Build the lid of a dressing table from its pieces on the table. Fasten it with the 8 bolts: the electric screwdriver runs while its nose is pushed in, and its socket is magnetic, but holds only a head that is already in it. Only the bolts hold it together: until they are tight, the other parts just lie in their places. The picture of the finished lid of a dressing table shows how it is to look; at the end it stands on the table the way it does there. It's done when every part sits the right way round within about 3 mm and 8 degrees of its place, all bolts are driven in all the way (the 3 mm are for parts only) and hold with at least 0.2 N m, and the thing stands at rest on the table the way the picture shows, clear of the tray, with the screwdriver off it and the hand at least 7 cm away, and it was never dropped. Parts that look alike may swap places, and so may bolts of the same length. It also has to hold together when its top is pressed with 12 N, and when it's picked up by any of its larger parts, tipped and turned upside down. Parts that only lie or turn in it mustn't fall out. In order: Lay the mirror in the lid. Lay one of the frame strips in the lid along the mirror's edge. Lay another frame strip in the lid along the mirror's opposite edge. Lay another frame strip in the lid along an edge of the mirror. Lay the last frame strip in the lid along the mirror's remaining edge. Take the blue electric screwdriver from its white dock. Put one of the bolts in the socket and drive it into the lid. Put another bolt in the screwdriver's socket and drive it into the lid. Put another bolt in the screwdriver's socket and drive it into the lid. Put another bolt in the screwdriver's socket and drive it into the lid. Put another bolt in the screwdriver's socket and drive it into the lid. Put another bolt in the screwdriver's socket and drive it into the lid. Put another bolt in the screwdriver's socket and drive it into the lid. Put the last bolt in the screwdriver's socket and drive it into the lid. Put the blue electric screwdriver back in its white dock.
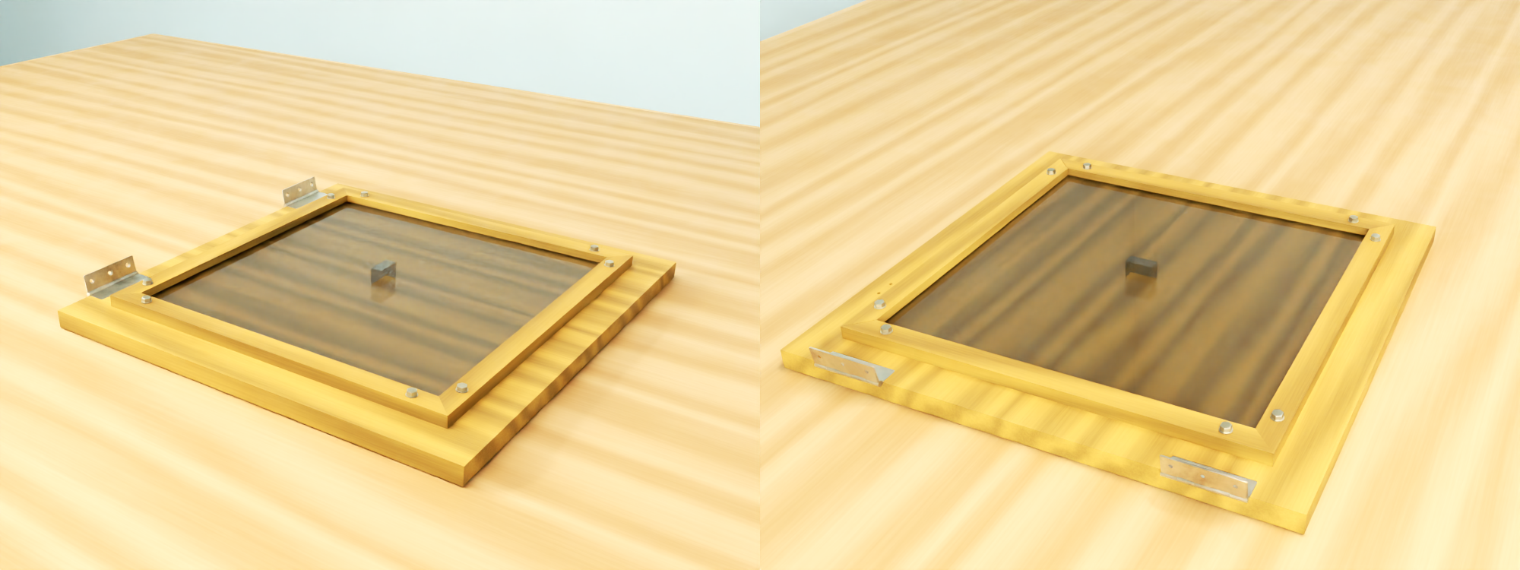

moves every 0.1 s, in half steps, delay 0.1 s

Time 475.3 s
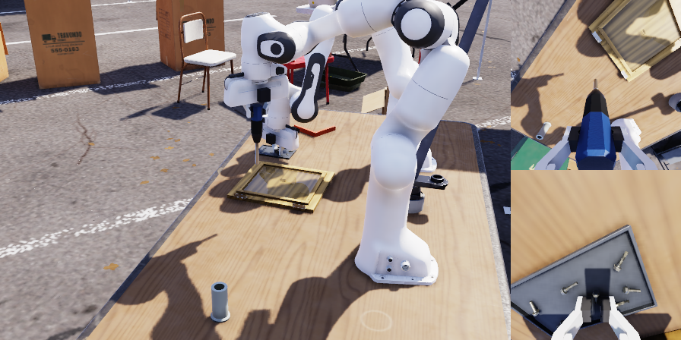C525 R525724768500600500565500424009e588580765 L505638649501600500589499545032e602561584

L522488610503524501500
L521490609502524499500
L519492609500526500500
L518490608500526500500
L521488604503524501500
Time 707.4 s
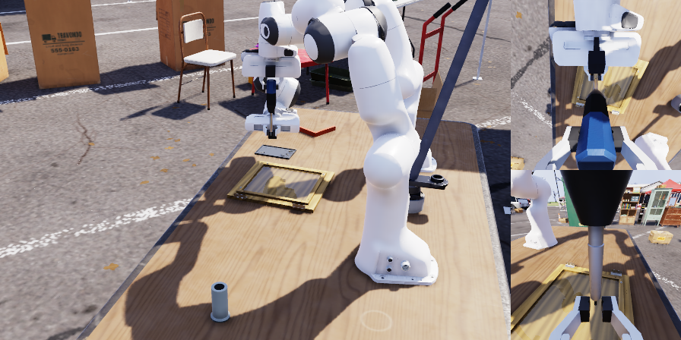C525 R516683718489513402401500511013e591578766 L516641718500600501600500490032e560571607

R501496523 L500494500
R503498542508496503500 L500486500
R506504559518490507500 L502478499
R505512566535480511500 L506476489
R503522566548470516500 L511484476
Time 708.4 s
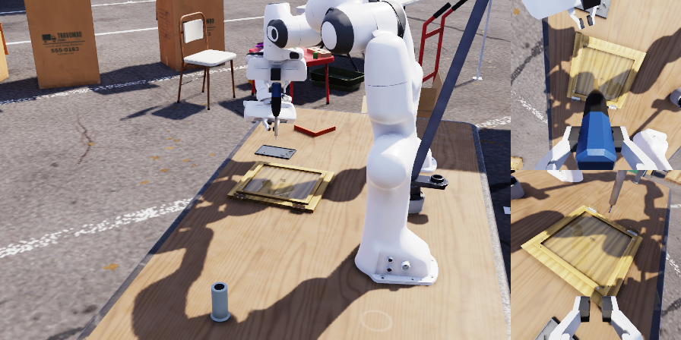C525 R519690747512567427406484471013e598572762 L522643703500600501599500490032e576563597

R502524571563464520500 L537544410
R497524569562460521500 L537542410
R496526565558456523500 L537540410e594496470
R493528555548448525500 L537538410
R492532543536440523500 L537540410
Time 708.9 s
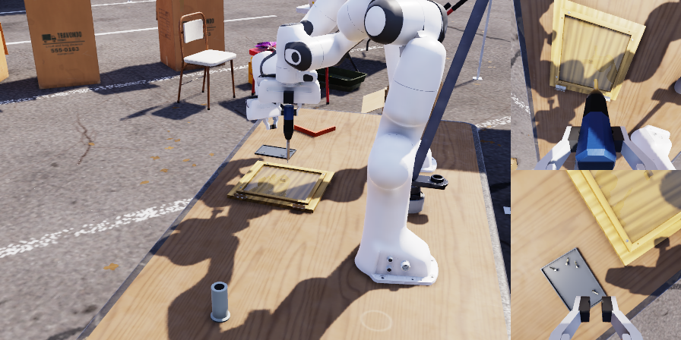C525 R518696765513596476426493433013e600570758 L532655680500600502600500490032e600561588

R489536524526434519500 L537540414
R486536513516432517500 L536540421
R484534503509430516500 L527544441
R481532502506432513500 L517546460
R485534500505444511500 L507540482
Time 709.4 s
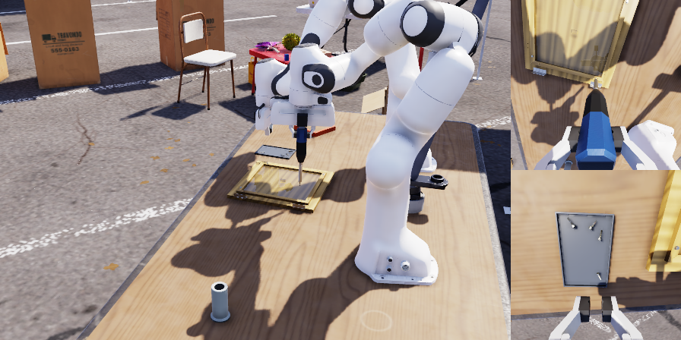C525 R515704770503600497479498402013e595573759 L540667660500600502600500490032e612563581

R487536501503460507500 L504530494
R495534498502480504500 L501522502
R498528496501494502500 L499518503
R502516499 L498514501
R502506499 L497510499
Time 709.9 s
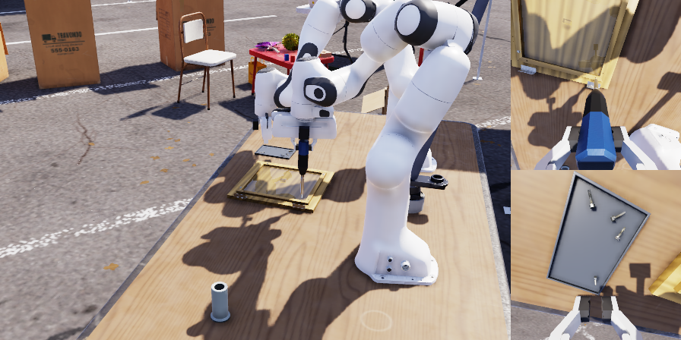C525 R513713770500600500504500400013e590577760 L541674659500600501600500490032e608562584

hold
hold
hold
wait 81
R500510500
R499522503500498500500 L501500497
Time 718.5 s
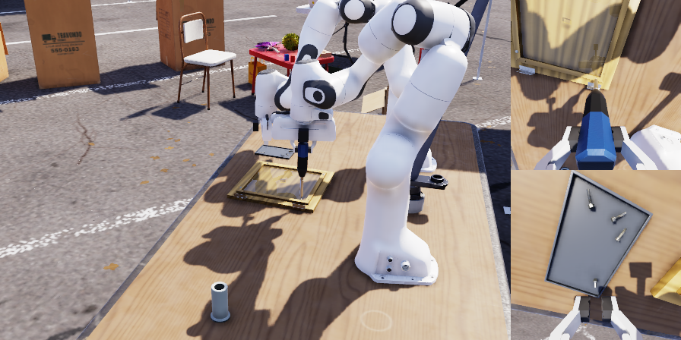C525 R513713770499600500504500400013e590577760 L540675659500600501600500490032e608562584

R501530502
R499530503 L499502498
R500528500 L500502500
R500524500 L500504500
R500516500 L500504500
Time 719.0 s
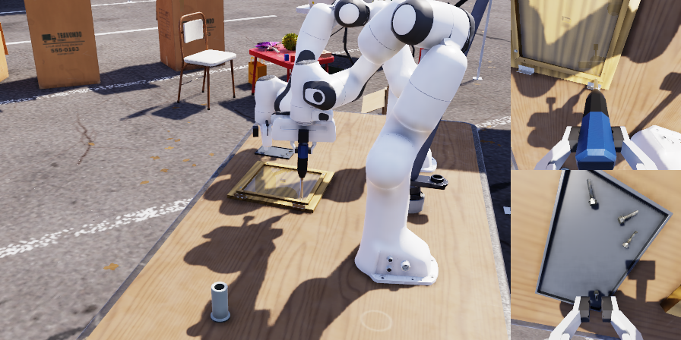C525 R513720770500600500505500400013e585582761 L541676659500600501600500490032e607561584

R498512501
R498508501 L500502500
R503506501500498500500
R503504501
R500504500
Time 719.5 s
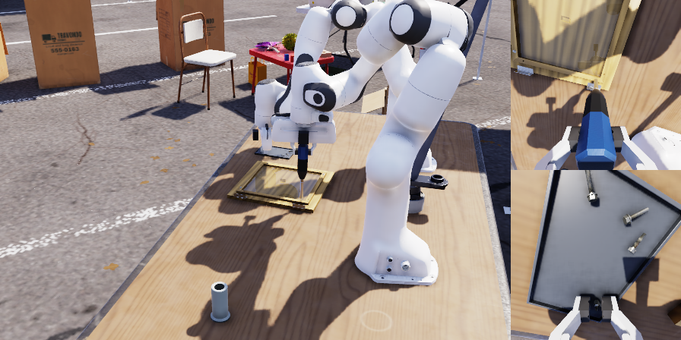C525 R513723770499600500505500400013e583583762 L541677659500600501600500490032e607561585

R499504498
hold
R500502500
hold
hold
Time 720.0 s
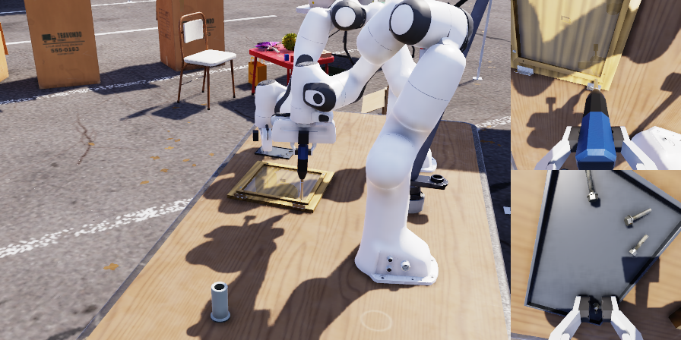C525 R513724770499600500506500400013e583584762 L541677659500600501600500490032e607561584

hold
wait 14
R500500500500500500494
L498502501
L498508501
L500510500
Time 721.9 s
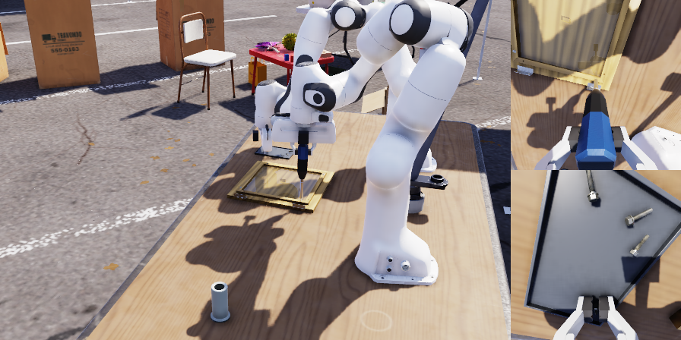C525 R513724770499600500506500400006e583584762 L540677659500600501600500490032e605561585

L502510499
R502496504 L500508500
R502494506 L500510500
R504496509 L500510500
R507502510
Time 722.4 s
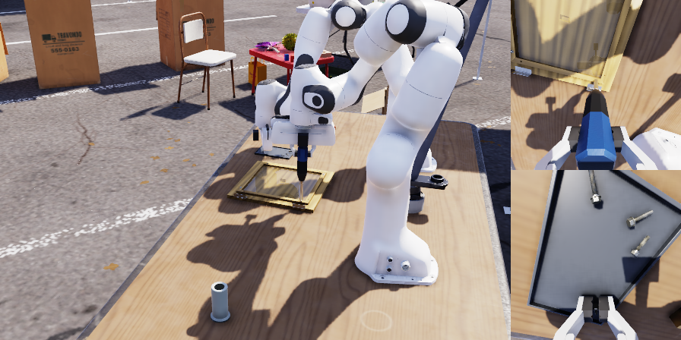C525 R513723771499600500506500400006e584583762 L540679659500600501600500490032e604561586

R506504508 L501510497
R502504504
R500504500
hold
hold
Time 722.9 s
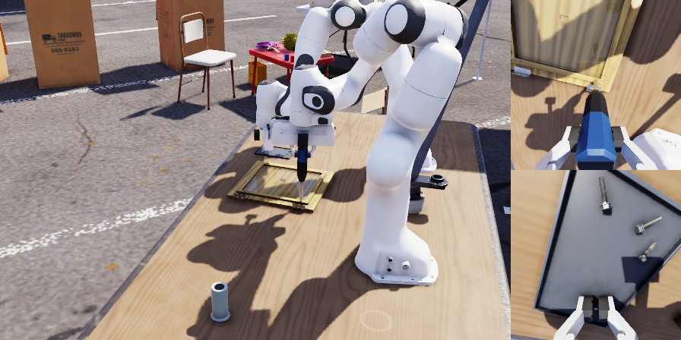C525 R514724772499600500506500400006e583583763 L540679659500600501600500490032e604561586

hold
hold
hold
L499510498
hold
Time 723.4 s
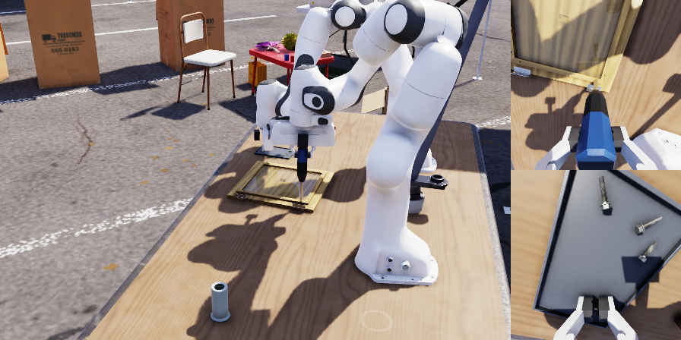C525 R514724772499600500505500400006e583583763 L540679659500600501600500490032e604561586

hold
L501510497
hold
L501512497
hold
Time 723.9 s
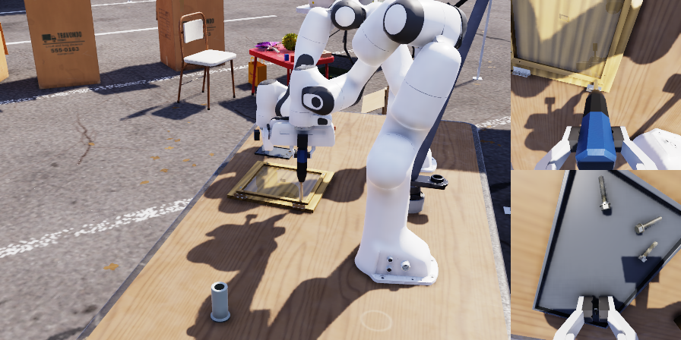C525 R514724772499600500506500400006e583583763 L540680659501600501600499490032e603561586

hold
hold
L504512498
hold
hold
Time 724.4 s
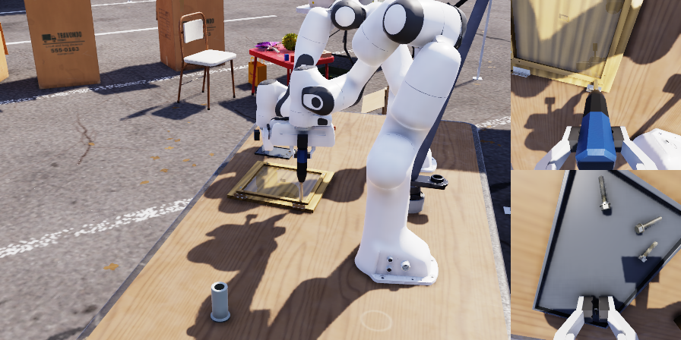C525 R514724772499600500506500400006e583583763 L540680659500600501600500490032e603561586

hold
L501512497
R500500500
hold
L503512497
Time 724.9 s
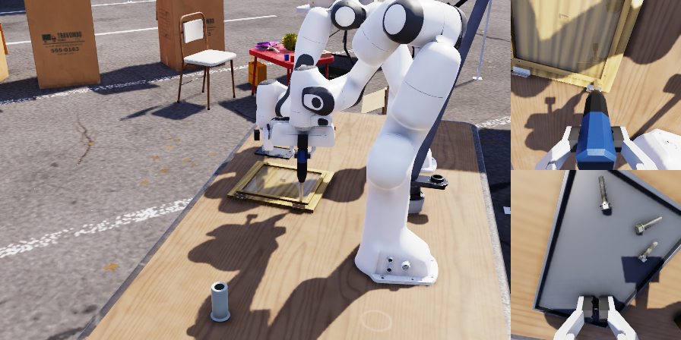C525 R514724772499600500506500400006e583583763 L540680659501600501600500490032e603561586

hold
L501512497
hold
hold
L501512497
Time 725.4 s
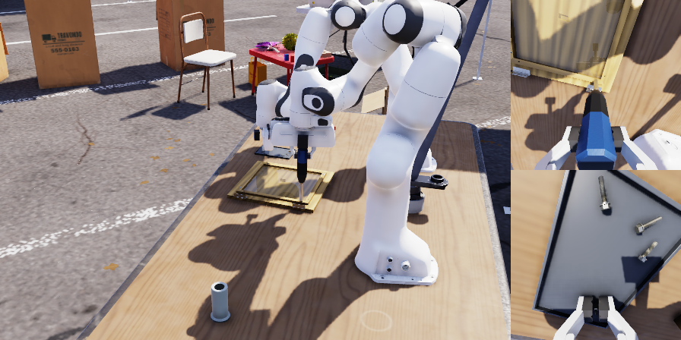C525 R514724772499600500506500400006e583583763 L540680659501600501600500490032e603561586

hold
L500512500
hold
hold
hold
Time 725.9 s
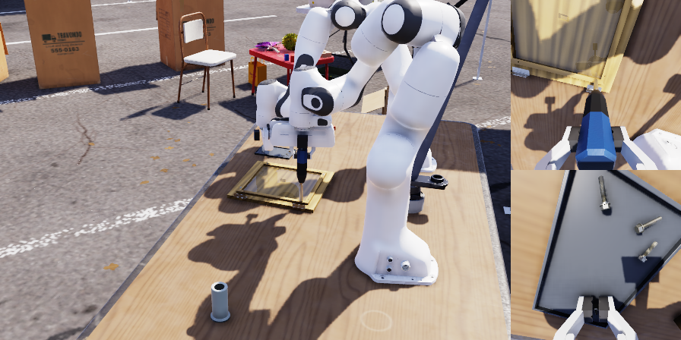C525 R514724772499600500506500400006e583583763 L540680659501600501600499490032e602561587

hold
hold
hold
hold
hold
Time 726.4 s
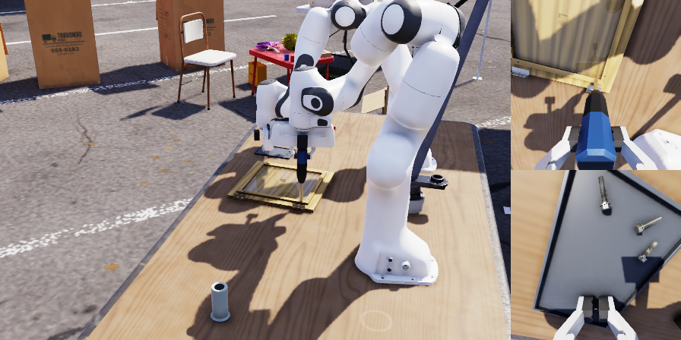C525 R514724772499600500506500400006e583583763 L540681659501600501600499491032e602561587

hold
hold
hold
hold
hold
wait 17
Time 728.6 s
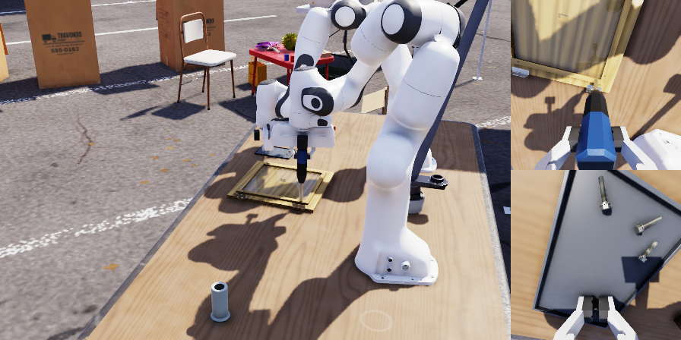C525 R514724772499600500506500400006e583583763 L540681659501600501600499490032e602561587

hold
hold
hold
hold
hold
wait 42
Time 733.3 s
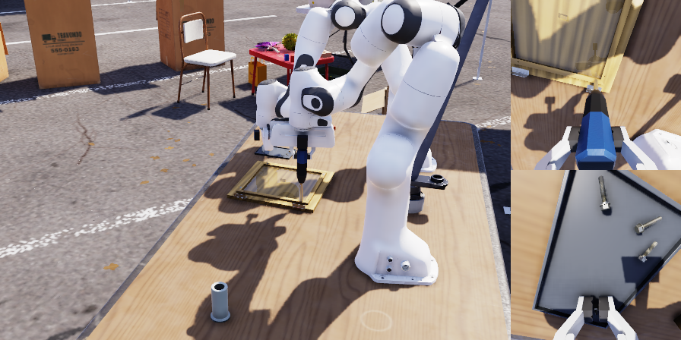C525 R514724772499600500506500400006e583583763 L540681659501600501600499490032e602561587

hold
hold
hold
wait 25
R500500500500500500507
L501500497
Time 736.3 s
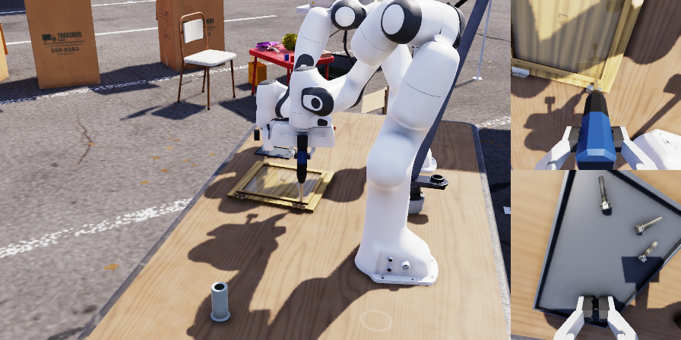C525 R514724772499600500506500400006e583583763 L540681659501600501600499490032e602561587

L500488500
L498466505
L493448514e533506490
R499492498 L481432537
R497480499500500500496 L470430557
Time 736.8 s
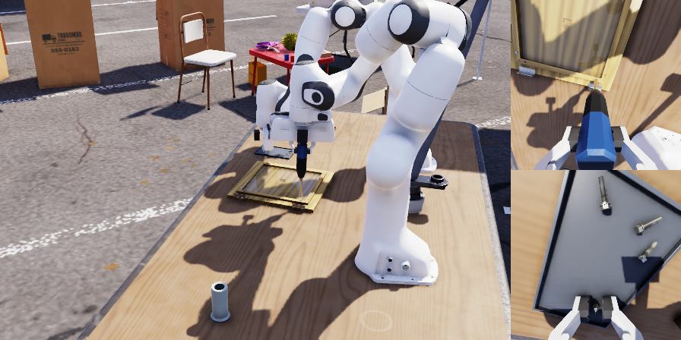C525 R514724772499600500506500400013e584583763 L539673661500600501600500490032e607562585

R488464498 L462432573
R480454498 L458436579
R475456498 L460438578
R480468498 L461434576
R490484498 L464436577
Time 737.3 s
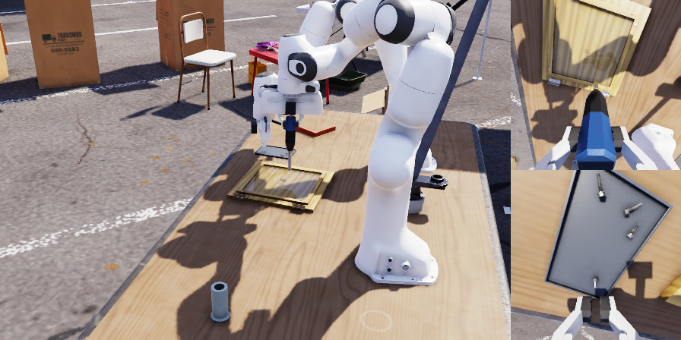C525 R510714772499600500505500400009e588579761 L529656680500600500600500490032e594561591

L464440577
R500500500 L462440578
L460436578
L464438579
L470444576
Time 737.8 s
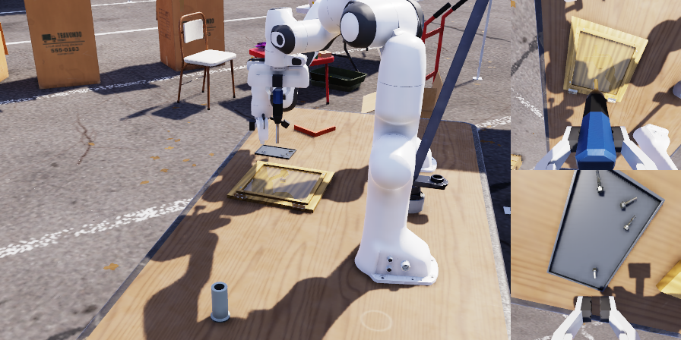C525 R509713771499600500506500400009e588579761 L519640700500600501600500490032e573564597

L484464573
L496486565
L503502551
L503506536
L500504520
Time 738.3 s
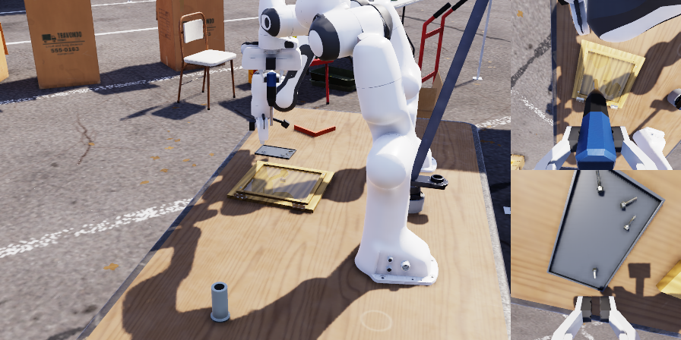C525 R509713771499600500506500400009e588579761 L516634716500600500600500490032e560571605

hold
L500498500500500500500
hold
hold
hold
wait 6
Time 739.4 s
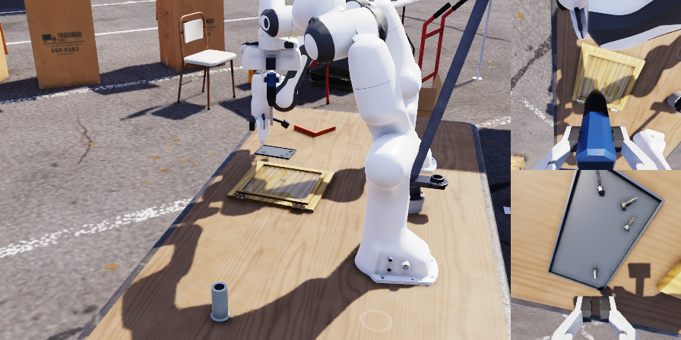C525 R509713771499600500506500400009e588579761 L517635718500600501600500490032e560571606

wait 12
R500502500
R498512501
R499524503
R501532502500498500500
R503532501
R502526499
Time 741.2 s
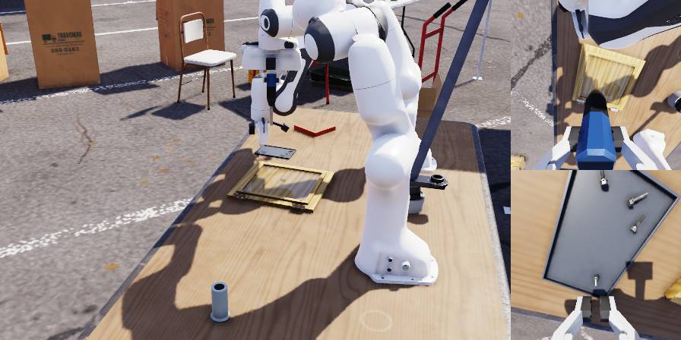C525 R509719772499600500507500400009e585582762 L517635718500600501600500490032e560571606

R499520498
R497514499
R499512498500498500500
R500508500
R500508500
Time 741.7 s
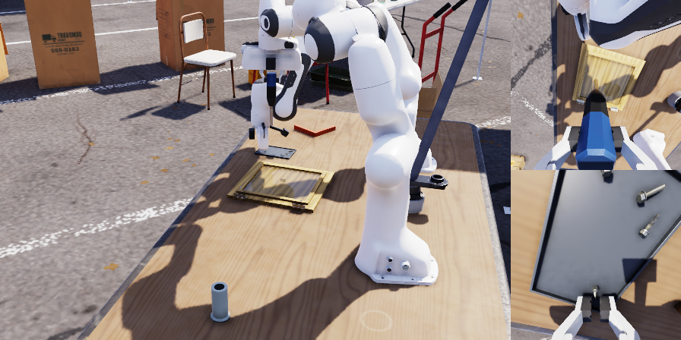C525 R509722771499600500507500400009e582584762 L517635718500600501600500490032e560571606

R501506502
hold
R501502502
hold
hold
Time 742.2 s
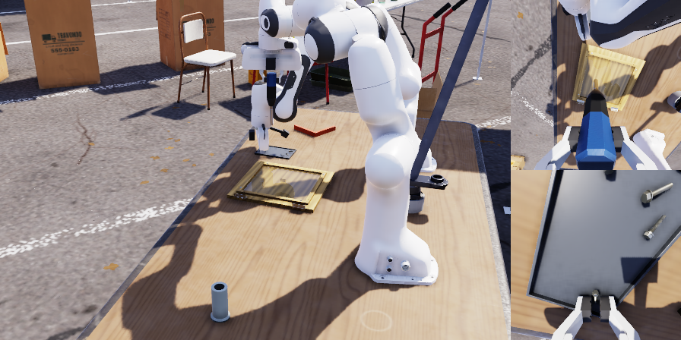C525 R509724772499600500507500400009e582585763 L517635718500600501600500490032e560571606

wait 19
R500498500
hold
hold
R500500500500500500491
hold
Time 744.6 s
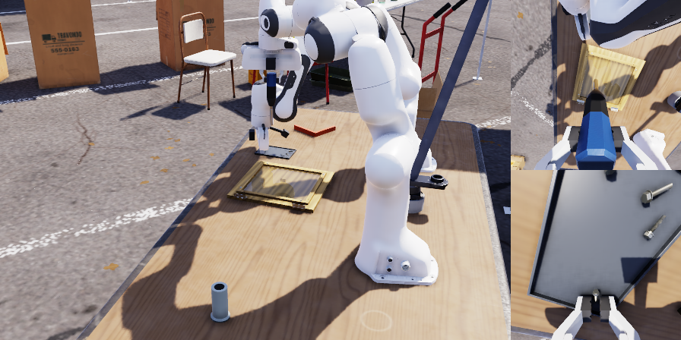C525 R509723772499600500507500400008e582585763 L517635718500600501600500490032e560571606

hold
hold
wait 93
R500498500
R498486501
R498472501500504500500
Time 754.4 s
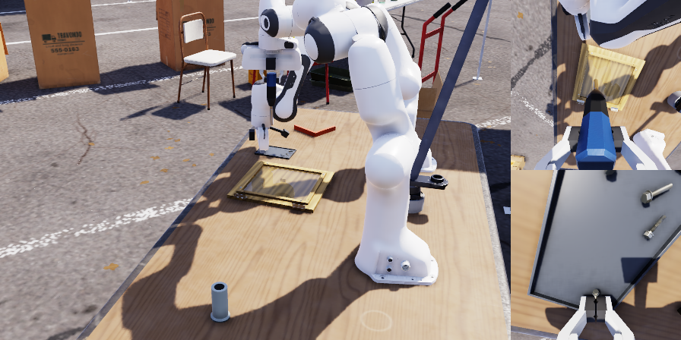C525 R509722772499600500507500400002e582584763 L517635718500600501600500490032e560571606

R501456502499514498500
R506446499498526496500
R513446499498546494500
R517454499496562491500
R521458498494572487500
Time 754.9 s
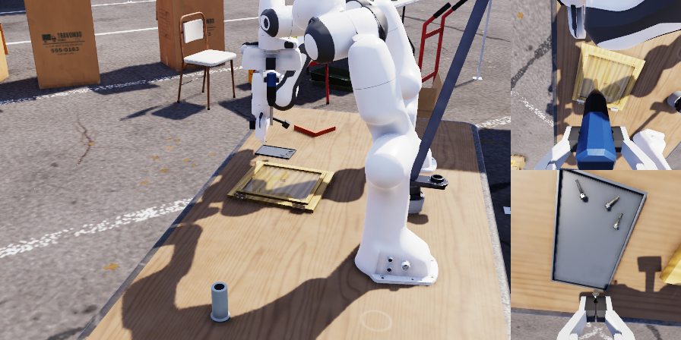C525 R511710772502600498475498403002e590577760 L516635718500600501600500490032e560571606

R518456492490572487500
R519456479482570484500
R521458467472564480500
R515460450458556474500
R510464437448548475500
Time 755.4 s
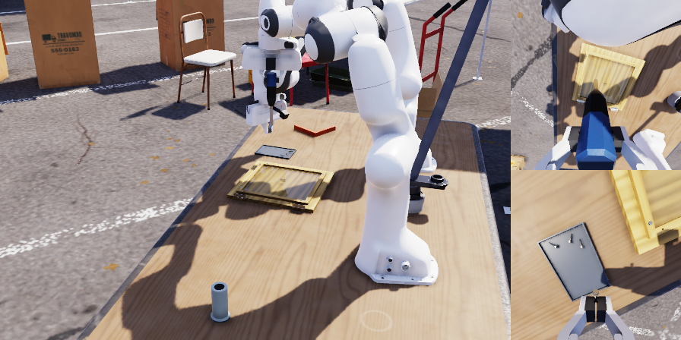C525 R516699765511596474423491437002e597572759 L517635718500600501600500490032e560571606

R504466424439542474500
R502466419435538476500
R501464417431536477500
R501462421432536479500
R500464426432536479500
